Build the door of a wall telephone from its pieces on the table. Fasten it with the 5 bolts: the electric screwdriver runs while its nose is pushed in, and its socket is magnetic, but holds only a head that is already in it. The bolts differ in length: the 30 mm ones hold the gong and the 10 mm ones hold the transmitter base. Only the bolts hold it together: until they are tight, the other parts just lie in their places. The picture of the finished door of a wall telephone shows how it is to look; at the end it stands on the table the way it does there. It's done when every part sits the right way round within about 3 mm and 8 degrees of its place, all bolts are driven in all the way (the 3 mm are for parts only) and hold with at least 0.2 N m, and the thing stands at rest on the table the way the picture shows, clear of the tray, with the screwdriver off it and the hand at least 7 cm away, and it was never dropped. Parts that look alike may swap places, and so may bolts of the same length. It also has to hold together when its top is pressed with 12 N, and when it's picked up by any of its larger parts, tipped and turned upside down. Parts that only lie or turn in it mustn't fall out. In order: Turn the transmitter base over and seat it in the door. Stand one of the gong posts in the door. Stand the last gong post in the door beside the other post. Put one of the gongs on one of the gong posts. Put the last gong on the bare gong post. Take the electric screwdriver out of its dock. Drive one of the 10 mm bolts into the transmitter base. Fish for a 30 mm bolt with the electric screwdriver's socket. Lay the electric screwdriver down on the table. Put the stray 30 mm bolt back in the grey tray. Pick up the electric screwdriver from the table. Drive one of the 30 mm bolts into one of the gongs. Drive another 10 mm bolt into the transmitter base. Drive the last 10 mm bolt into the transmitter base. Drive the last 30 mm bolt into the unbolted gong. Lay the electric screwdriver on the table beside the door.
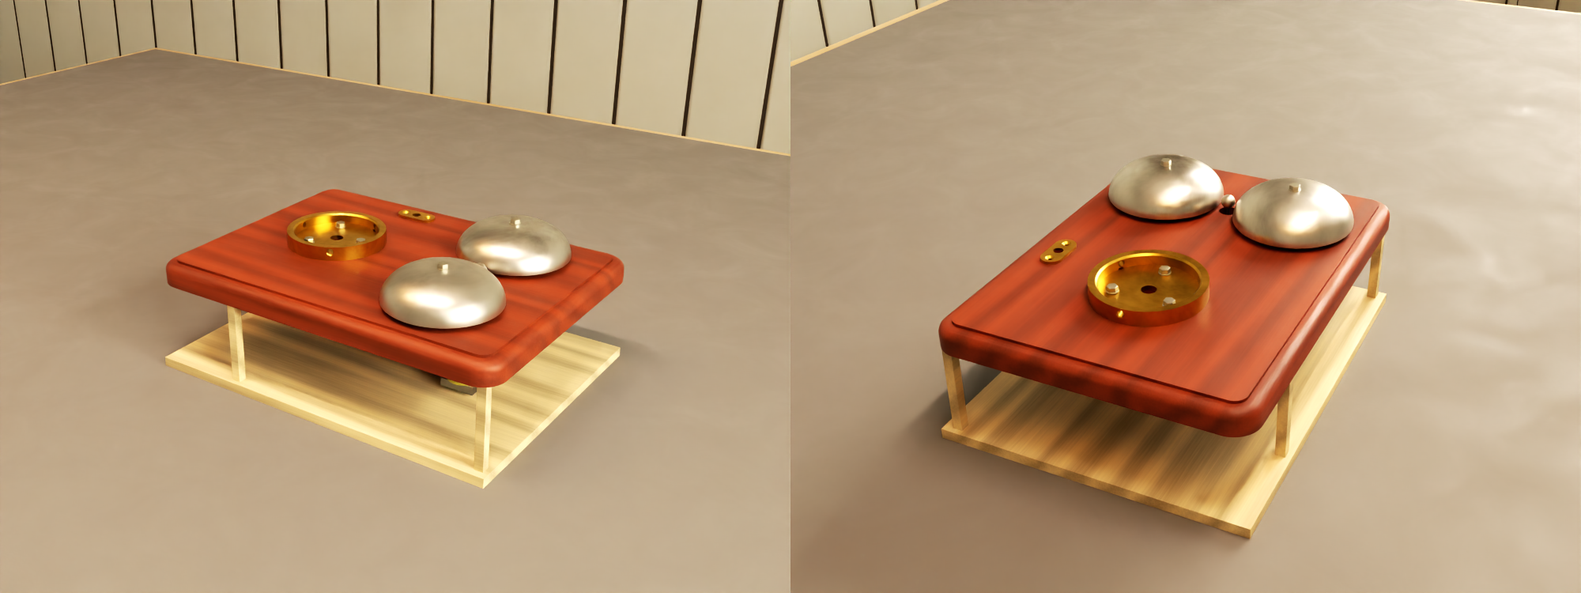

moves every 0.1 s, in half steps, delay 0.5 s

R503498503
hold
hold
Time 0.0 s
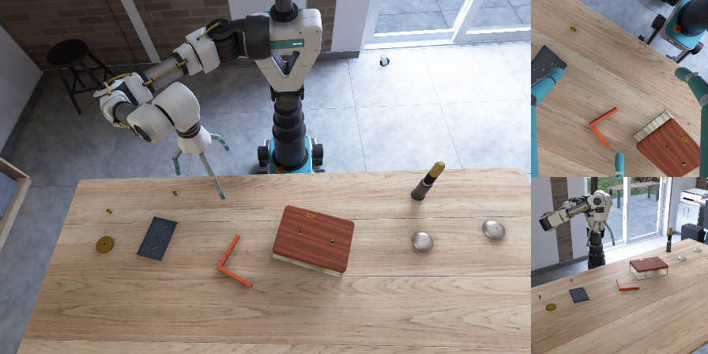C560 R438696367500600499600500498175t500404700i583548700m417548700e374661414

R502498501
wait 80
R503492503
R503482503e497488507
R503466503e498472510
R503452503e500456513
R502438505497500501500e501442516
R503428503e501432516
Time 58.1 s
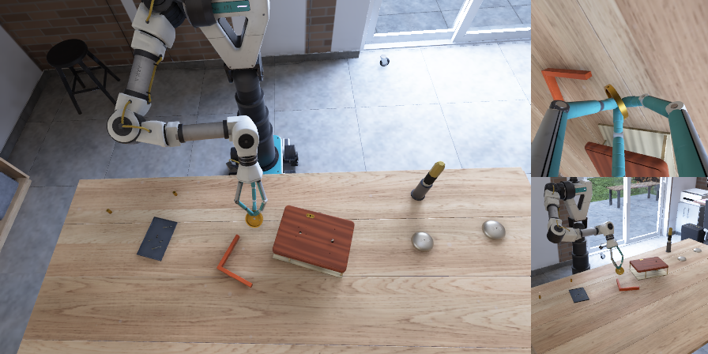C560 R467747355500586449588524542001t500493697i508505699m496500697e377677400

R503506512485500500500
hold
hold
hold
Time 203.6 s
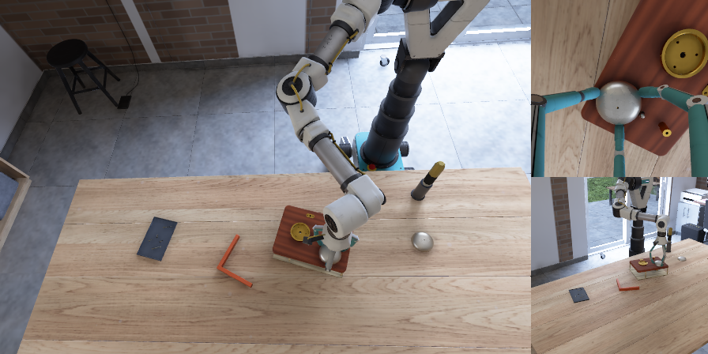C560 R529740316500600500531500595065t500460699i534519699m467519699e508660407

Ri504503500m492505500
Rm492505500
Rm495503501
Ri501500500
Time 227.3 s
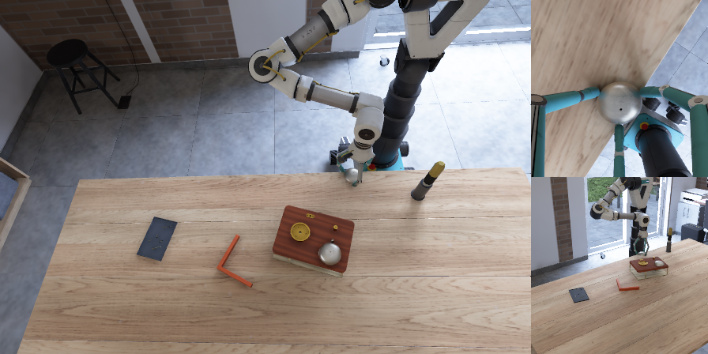C560 R560759395501600500503500600068t500460699i535521699m465520700e485669446

Rt500497500
Ri501501500
R502500501497500501500
R502500501493500501500
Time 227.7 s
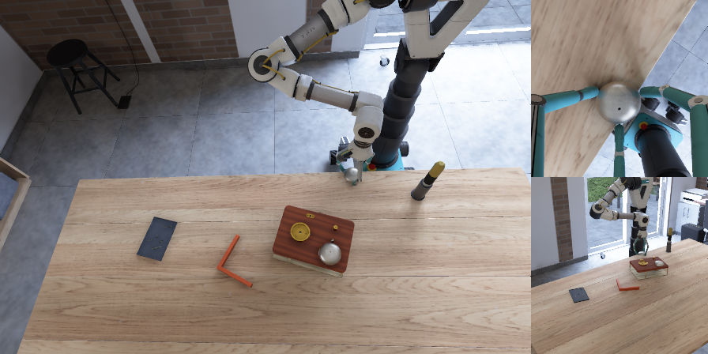C560 R560759396501600500503500600069t500458700i535521699m465520700e485669447

R503502503487500500500
R502502505480500500500
R504502506478500501500t500501500
hold
R503500503491500500500
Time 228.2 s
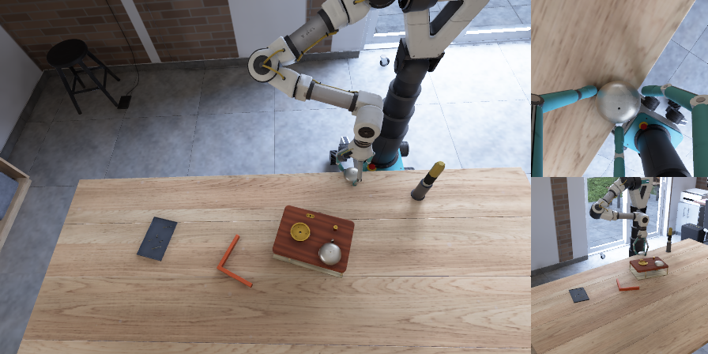C560 R560759397501600500503500600075t500455700i538522699m462521700e485669447

hold
hold
hold
hold
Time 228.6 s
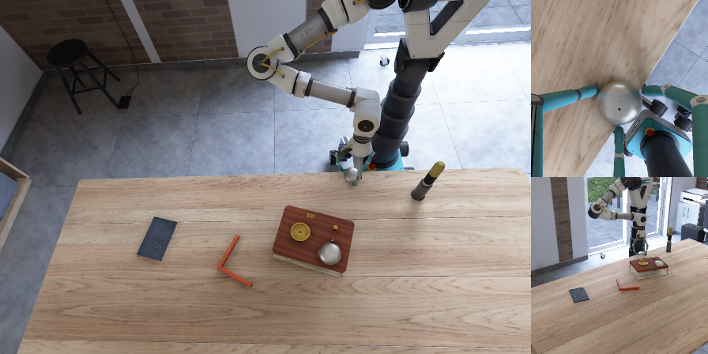C560 R560760396501600491502509600075t500455700i538522699m462521700e484669450

hold
hold
R502500501
R502502501
hold
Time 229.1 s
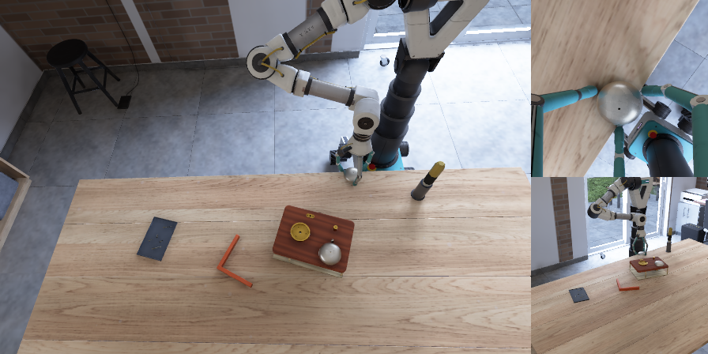C560 R560760396501599487502513599075t500456700i538522699m462522700e483669452

R502502501
hold
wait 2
Rm500500499
hold
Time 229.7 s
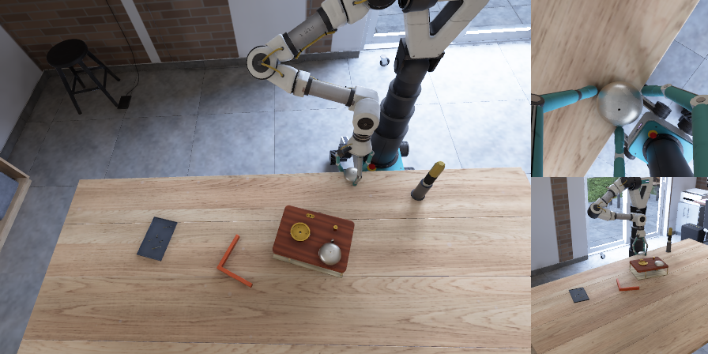C560 R560760396501599487502513599075t500456700i538522699m462522700e483669452

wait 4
R504500502t500502500i498499500m502499500
Rt500506499i492495499m508496499
R503502503t500507499m508495499
Rt500507499i492495499m508495499
Rt500507500i493495499m506495500
R502500501
Ri493495499
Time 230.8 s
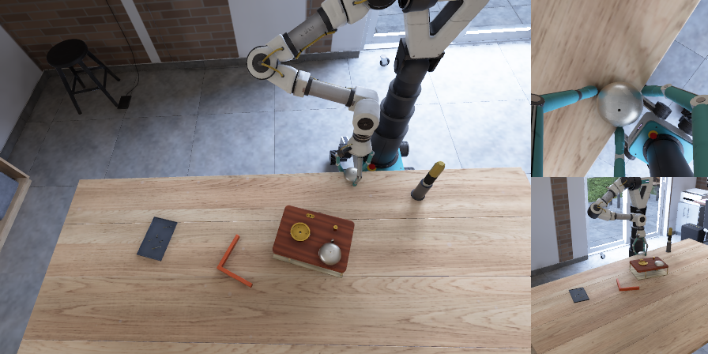C560 R560761396501599487502513599074t500456699i537522699m463522699e484669452

hold
Rm506495499
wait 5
R502500501
R502498501
R502496501
R502492501
R500488500
R502484496
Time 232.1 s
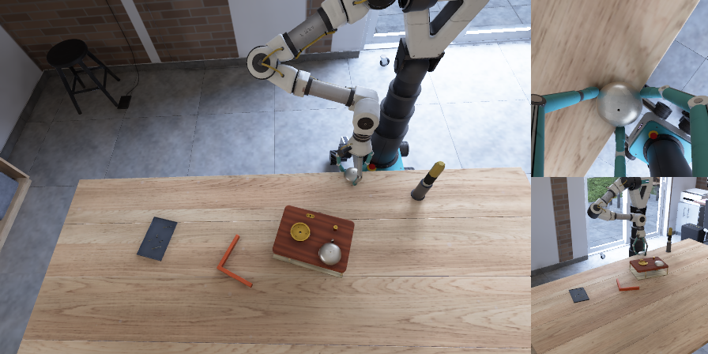C560 R560760396501599487502513599067t500459699i534520699m467521699e483669452

R502482492502500501500
R503484479504500500500
R502486466506500501500
R502488457509500500500m507496499
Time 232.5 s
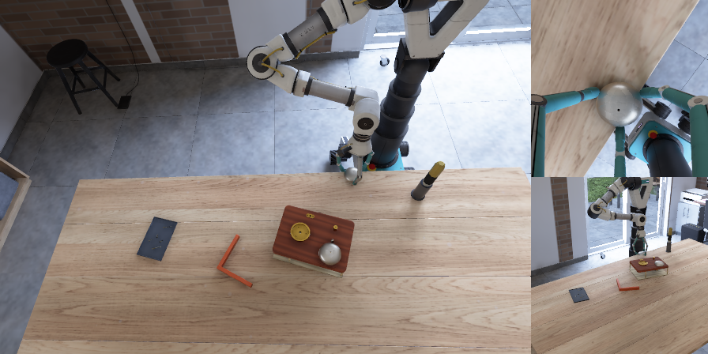C560 R560760396501599487502513599066t500460699i534520699m467520699e483669452

R499488453509500500500
R501488450509500500500
R502490453509500500500
R502492457508500502500
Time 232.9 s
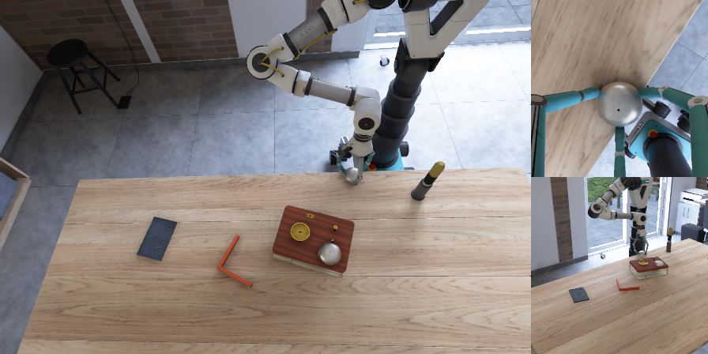C560 R560758394501599488502512599066t500460699i533520699m467520699e484668451

R502492466506500501500
R503494479
hold
hold
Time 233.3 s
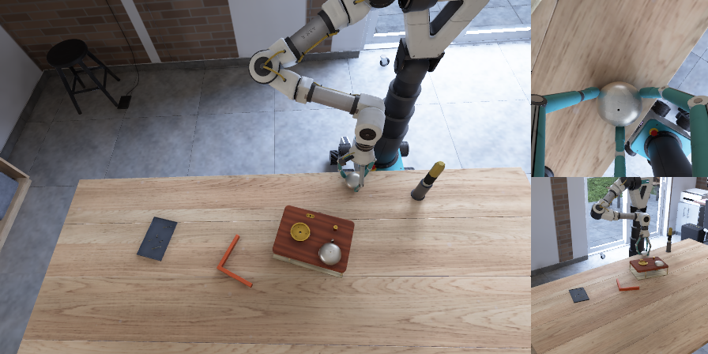C560 R560757387501600494502506600066t500460699i533520699m467520699e486669445

hold
hold
hold
hold
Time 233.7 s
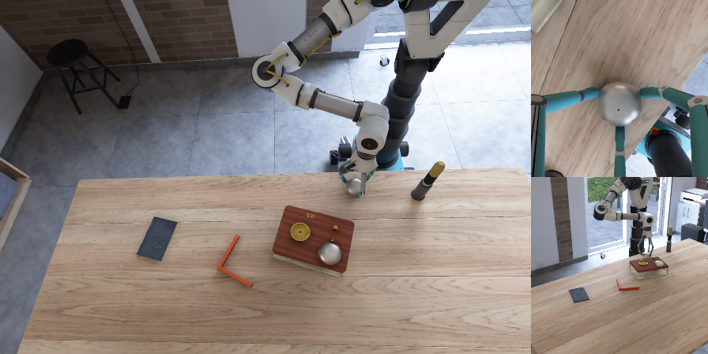C560 R560756382501600497503503600066t500460699i533520699m467520699e488670440

R500494500m507496499
R499490497500504500500
R495482491500508500500
R492474483500514500500t500506499
R487466474500520500500
R484458468502524501500i493496500
R479452460502530501500
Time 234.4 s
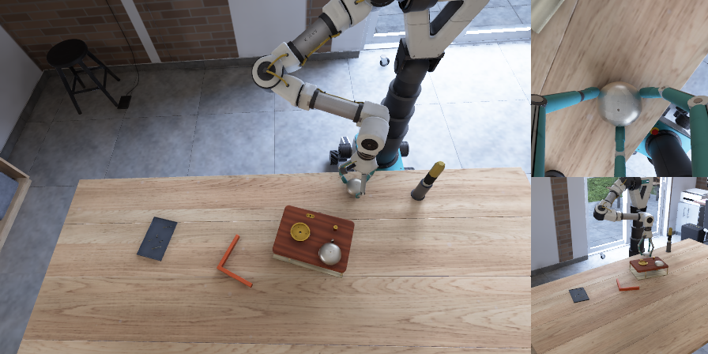C560 R560756381501600497503503600066t500460699i534520699m467520699e488670440

R476446452503536499500
R471442443501542498500
R466440434501546498500t500505499i492495498
R463444426500548500500
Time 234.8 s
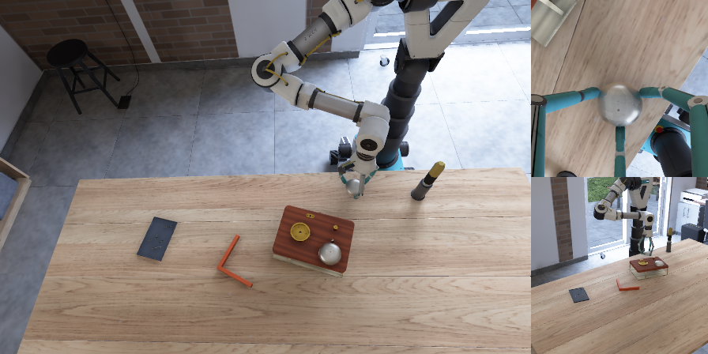C560 R558752378501600497511503599066t500460699i534520699m467521699e488669439

R459448422502550501500
R457456416502550501500i493496499m508497499
R455466416500550500500
R456476418500548500500
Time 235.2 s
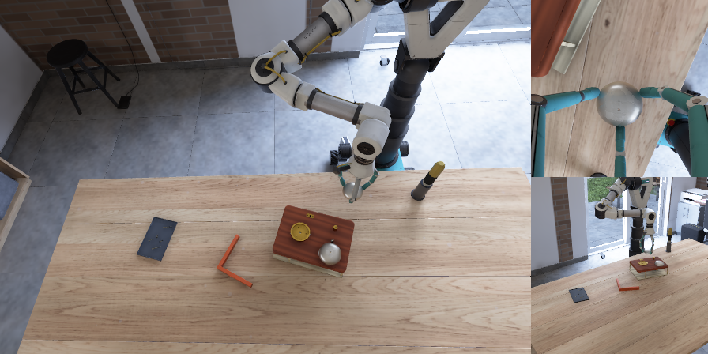C560 R554744370501600498531501595066t500461699i534521700m467521699e488666436

R459484422500544500500m507496499
R464490431500540500500
R467496437499536502500
R473500448499530502500
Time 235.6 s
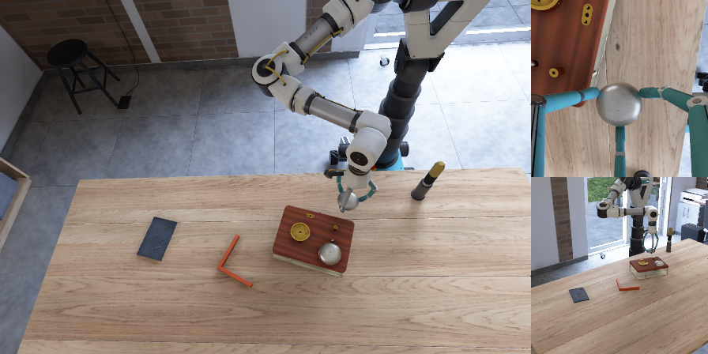C560 R546736356501600499556501583066t500460699i533520700m467521699e490664431

R478502457499524502500
R484502468499518502500
R488502477499514502500
R495502487
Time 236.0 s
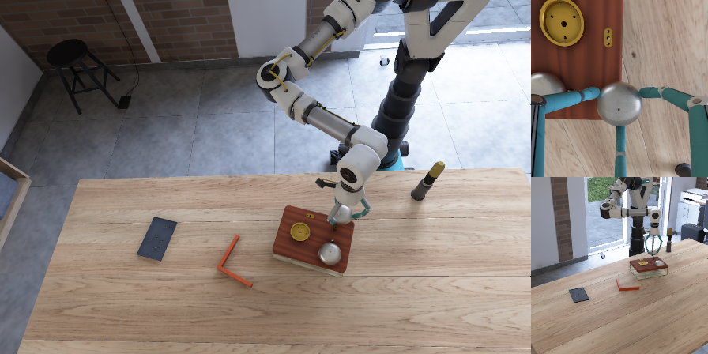C560 R539734344501600499575500567066t500460699i533520700m467521699e493664425

hold
R502498501498502499500
hold
hold
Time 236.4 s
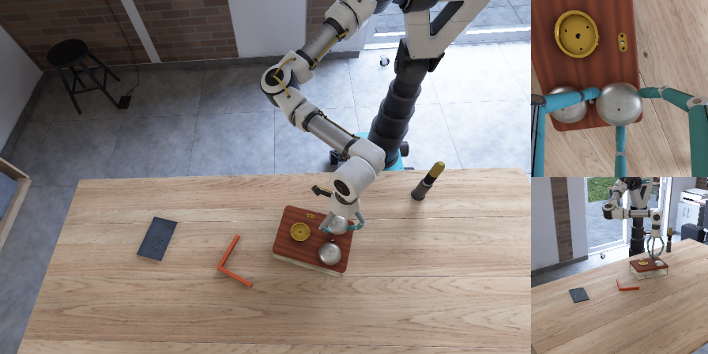C560 R535735336500600499583500556066t500460699i533520700m467521699e496665421

R501496503500500500500m507495499
hold
Ri492497499
hold
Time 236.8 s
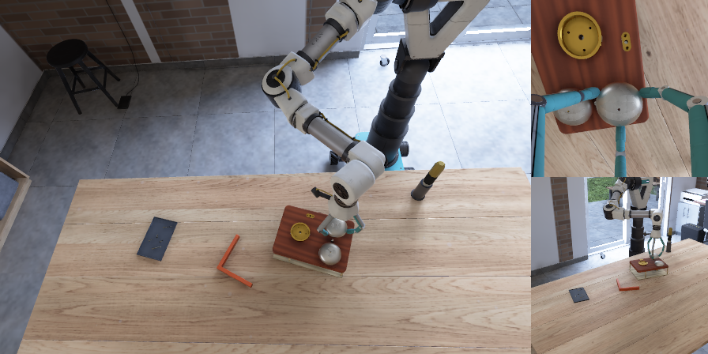C560 R534735335500600499585500553066t500460699i533520700m467521699e497665420

Ri493496499
R504500502
R504502502m508496498
R504506502
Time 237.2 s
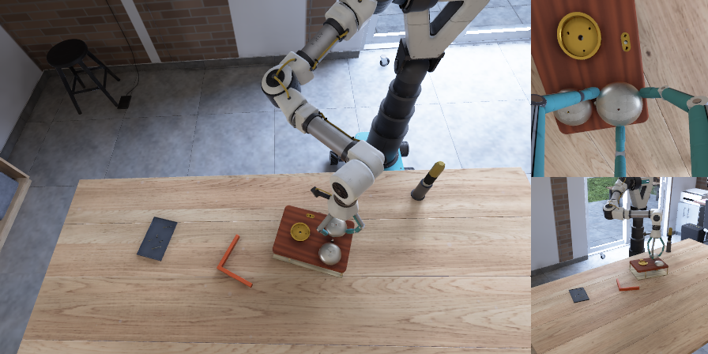C560 R534735335501600499585500553066t500460699i533521700m467521699e497665420

R502510501
R501514503
R503516503
R503514503500500500500
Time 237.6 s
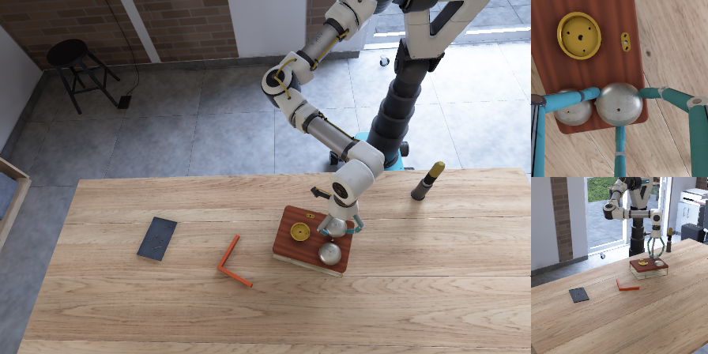C560 R534735335500600499585500553066t500460699i533521700m467520699e497665420

R504510502
Rm507496499
hold
hold
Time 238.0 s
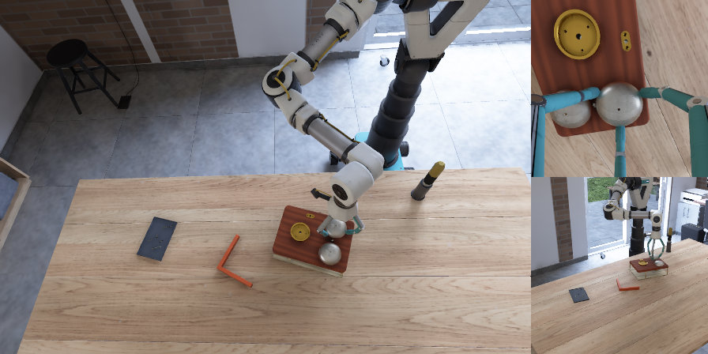C560 R534738335501600499585500553066t500460699i533521700m467521699e497666420

hold
hold
R501498503
Rm508497499
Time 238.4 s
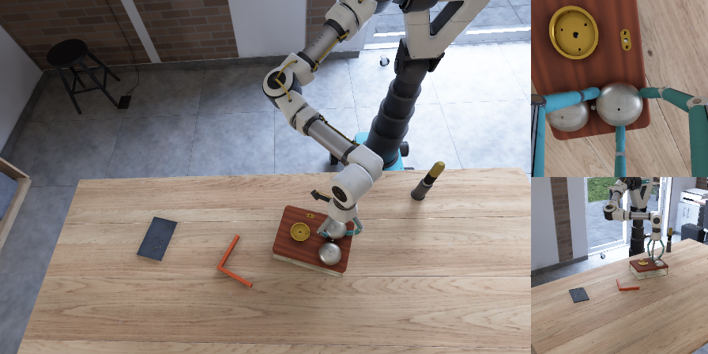C560 R534740335501600499585500553066t500460699i533521700m467521699e498667421

hold
hold
Rm507496499
hold
R503498503
hold
R503500503
R501500503
R501500503
Ri492495498
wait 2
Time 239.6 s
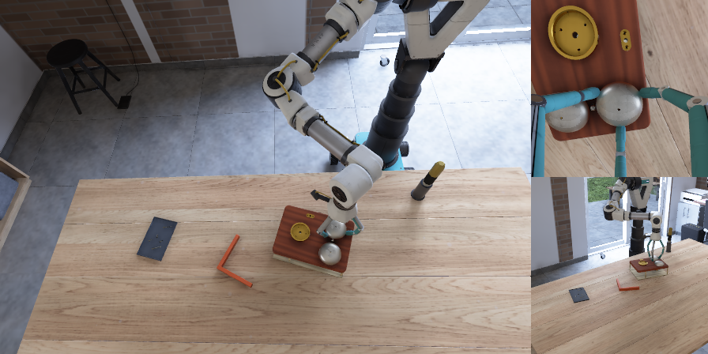C560 R534740335501600499585500553066t500461699i533521700m467521699e498667421

Ri492496499
Ri493496499m507495499
hold
hold
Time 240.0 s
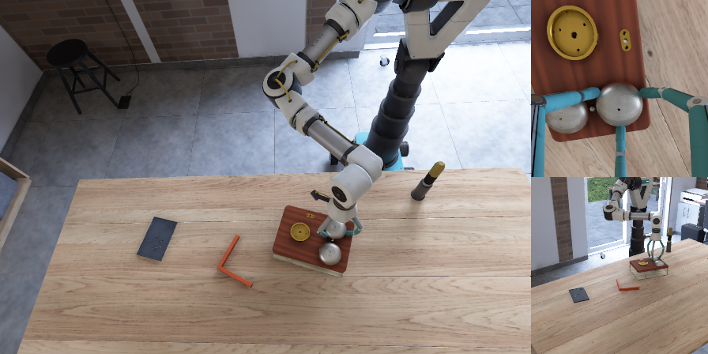C560 R534741335501600499585500553066t500461699i533521700m467521699e498667421

Rm508496499
hold
hold
Rt500503500i495497499m505497499
Rt500502500i496498499m504497499
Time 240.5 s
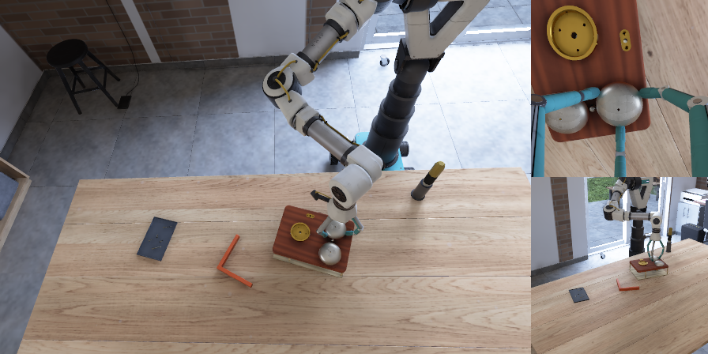C560 R534741335501600499585500553066t500460699i533521699m467521699e498667421

Ri497498499m502498499
Rt500502500m502498500
Rt500501500i498499500m502499500
Rm502499500
Rm501499500
hold
Ri498499500
hold
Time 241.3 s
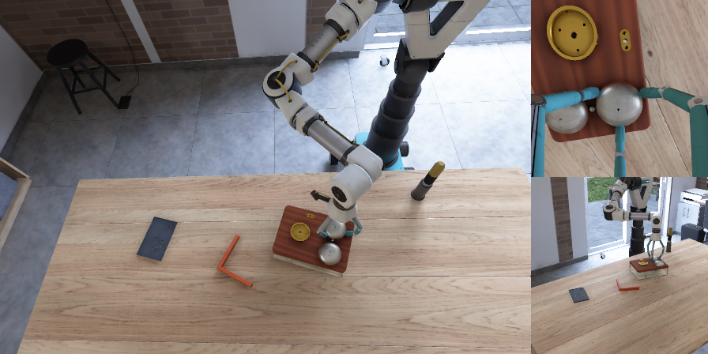C560 R534741335501600499585500553067t500460699i533521699m466521699e498667421

Rt500501500
Ri499498500m501499500
hold
hold
Ri499499500m501499500
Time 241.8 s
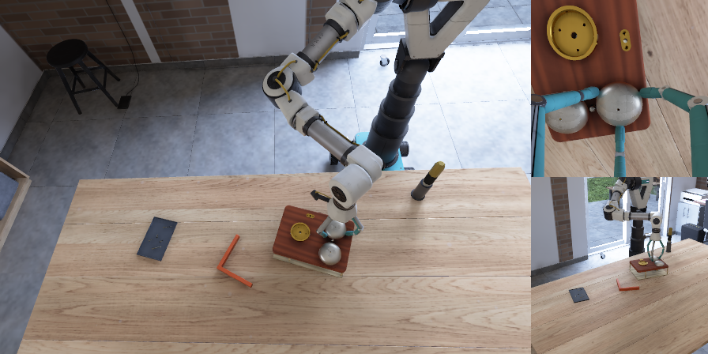C560 R534741335501600499585500553068t500459699i534521699m466521699e498667421

Ri499500500m500499500
Rt500499500i500501500m499500500
Rt500498500i501501500m499501500
Ri502501500m499501500
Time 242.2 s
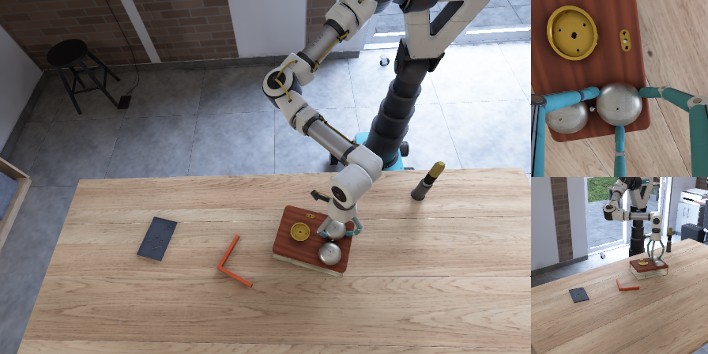C560 R534741335501600499585500553068t500459699i534520700m466520699e498667421

Rm499501500
Rt500497500i503502500m497502500
Rt500496500i505502500m496502500
Rm496502500
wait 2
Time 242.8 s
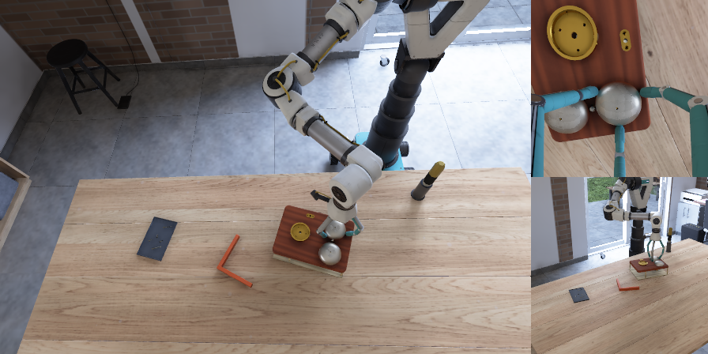C560 R534741335501600499585500553070t500458699i535521700m465521699e498667421

hold
hold
hold
hold
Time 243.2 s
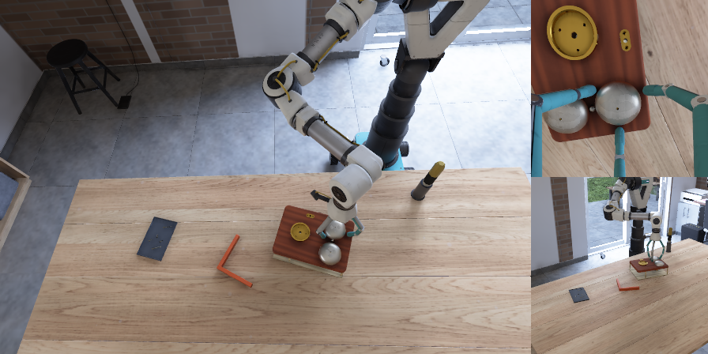C560 R534741335501600499585500553080t500454699i540523700m460523699e498667421

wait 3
R501494503
R501488503
R501480503
R504472502
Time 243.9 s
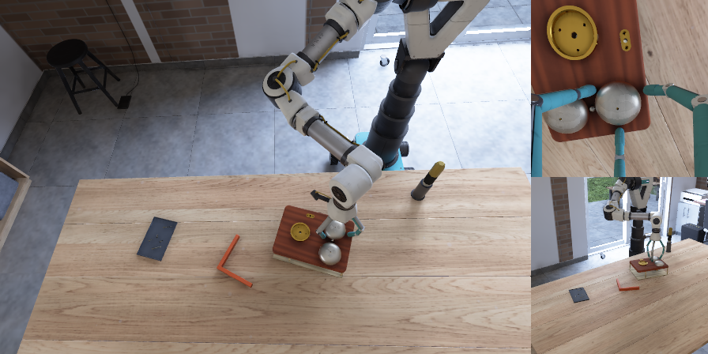C560 R534741335501600499585500553080t500454699i540523700m460523699e498667421

R502464501
R502460501
R502462501
R503472503
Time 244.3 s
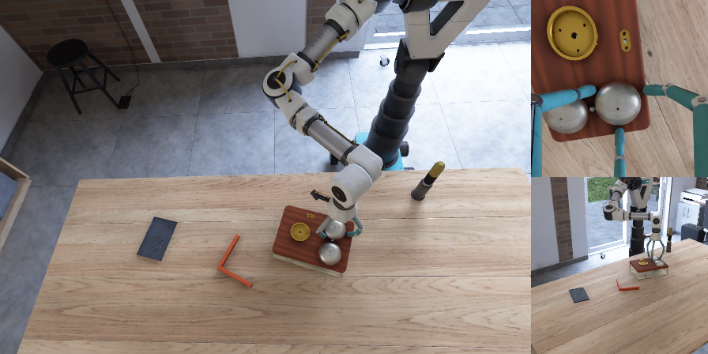C560 R534740336501600499585500553080t500454699i540523700m460523699e498667421

hold
R501492503
hold
hold
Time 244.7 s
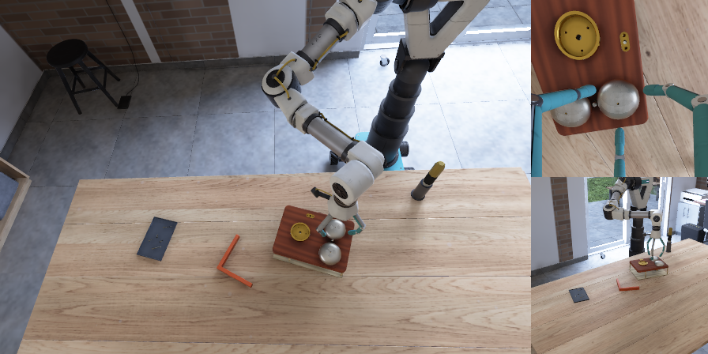C560 R534736335501600499585500553080t500454699i540523700m460523699e497666421

hold
hold
hold
hold
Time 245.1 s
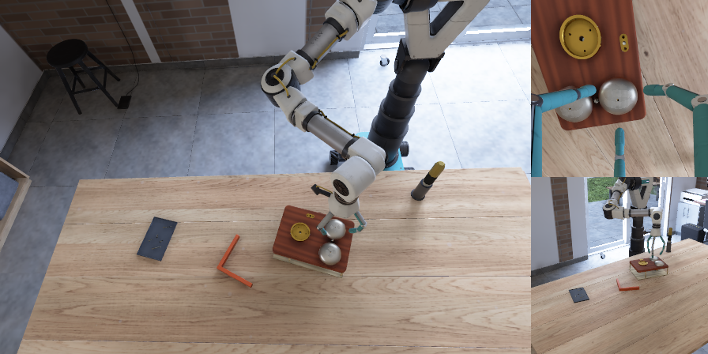C560 R534732336501600499585500553080t500454699i540523700m460523699e497664420

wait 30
R505496504499504497500
R506494505500508496500
R511490509500518491500
R516486514497528488500e485494518
R522484519497540483500
R527480523495550478500
R533478528495560472500
R537476530497566468500
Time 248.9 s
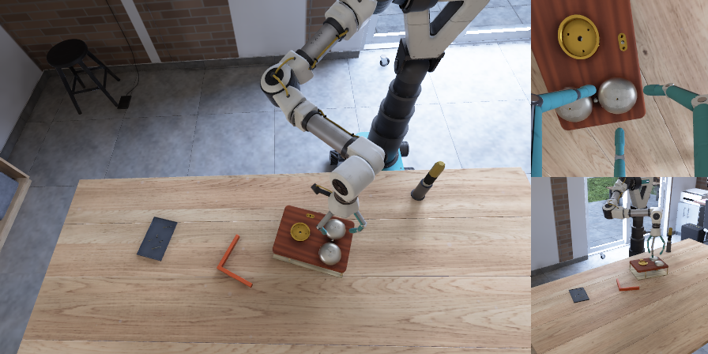C560 R535732336502600499586499551080t500454699i540523700m460523699e496664421

R540476534498568466500
R540478534499568464500
R542480537500566462500
R542482537500566461500
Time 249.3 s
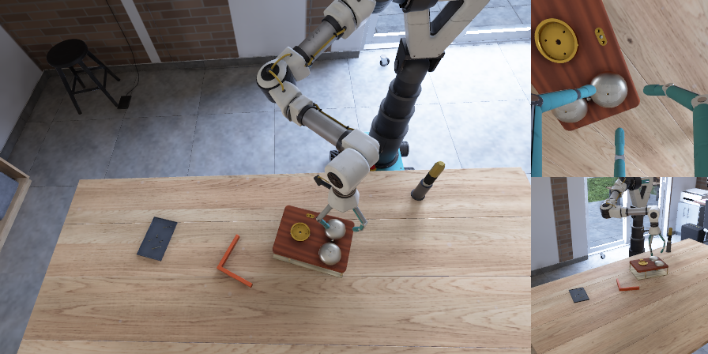C560 R538730338509599496594492534080t500454699i540523700m460523699e494664425

R544484538501564459500
R546486539502564457500
R548486540503562455500
R550488540506560452500
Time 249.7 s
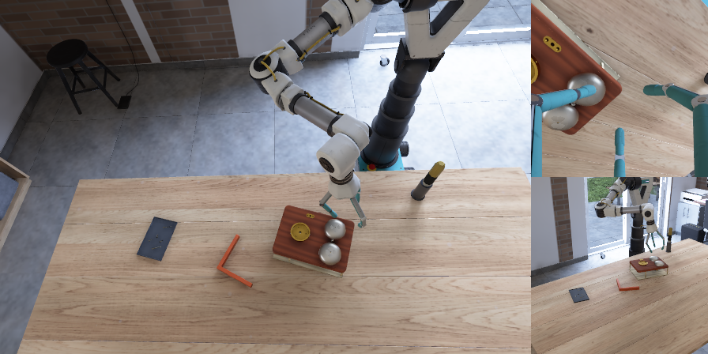C560 R545726343526596486596473494080t500454699i540523700m460523699e488664434

R551492543508556449500e469456572
R553496544509554447500
R554498545511550443500
R556502545514546440500
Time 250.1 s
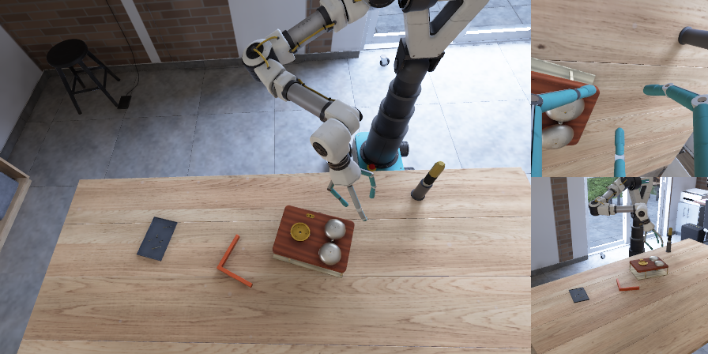C560 R553724348540588474579453461080t500454699i540523700m460523699e482662446

R558504546518542438500
R559508545520536437500
R559512545523530436500
R560516543525524435500e501514518
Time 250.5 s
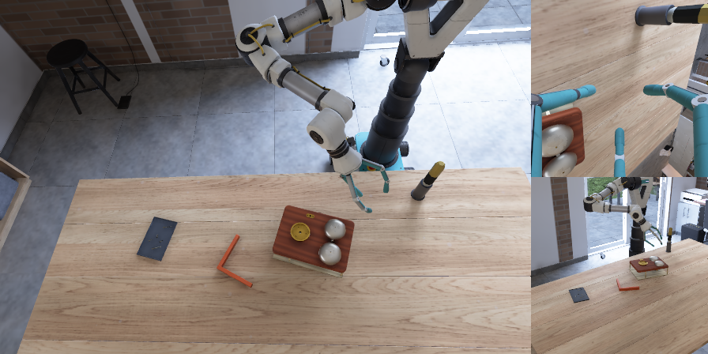C560 R562722354553576462547437438080t500454699i540523700m460523699e478656458

R559520540528518434500e511552525
R559524538530512435500e525592536
R559524538532506435500
R558522537536500435500
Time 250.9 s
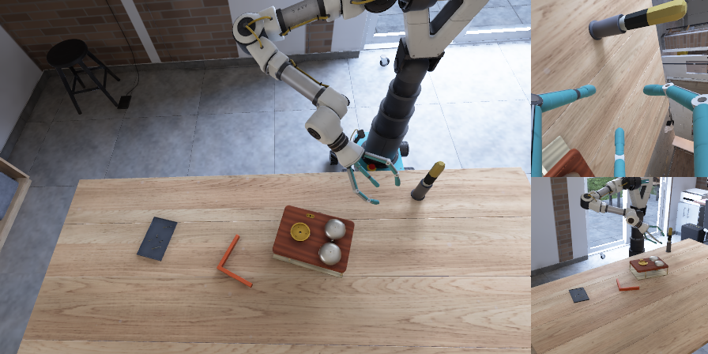C560 R572723360567559455508434425080t500454699i540523700m460523699e475652465

R556522537538494436500
R552524535539488439500
R548524531537486444500
R541522525532486453500
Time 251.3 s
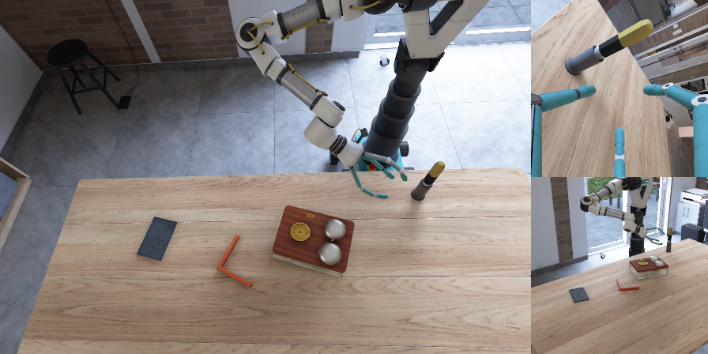C560 R582726367580540455478450416080t500454699i540523700m460523699e477658469

R533516519525488465500
R525512513518490475500
R517508510511494485500
hold
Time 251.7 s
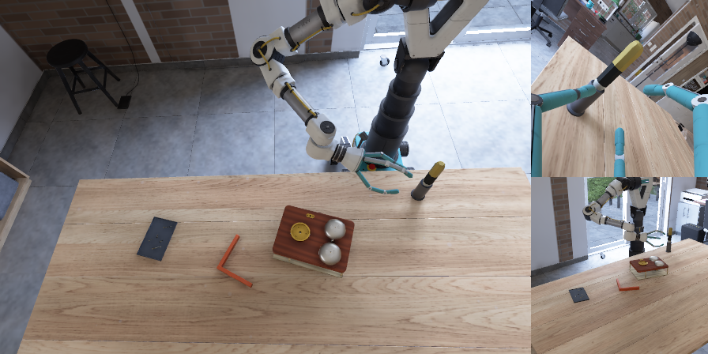C560 R592729373591518463467478408080t500454699i540523700m460523699e486679475

hold
hold
R502498501
hold
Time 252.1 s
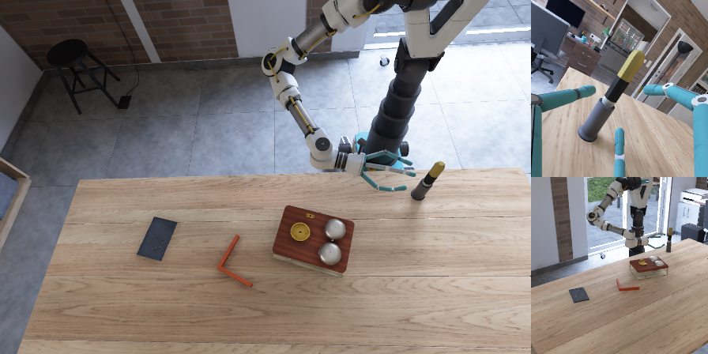C560 R597731377596503471471498404080t500454699i540523700m460523699e495692475

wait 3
R504498502t500502500i498499500m502499500
R512496499500502500500t500505500i496497500m504497500
R524496496502504501500i496497500
R541494492501508503500t500505500i496497500m504497500
R555494490501510503500t500502500m502499500e503508493
R560494490501510503500t500502500i498499500m502499500
